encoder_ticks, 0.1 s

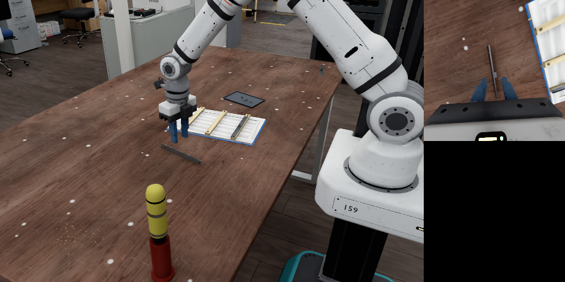R joints 90 41 99 -1 40 15, 62 -558 68, 0 0 -100, -97 25 0, 34. Torso joints 463. Base. Camera 856 -45 603, -77 -39 -51, -45 89 0
3068,2513,3176,2042,2505,2217,34,463,0,0,2048

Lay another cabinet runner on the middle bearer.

3066,2512,3181,2042,2501,2220,39,463,0,0,2048
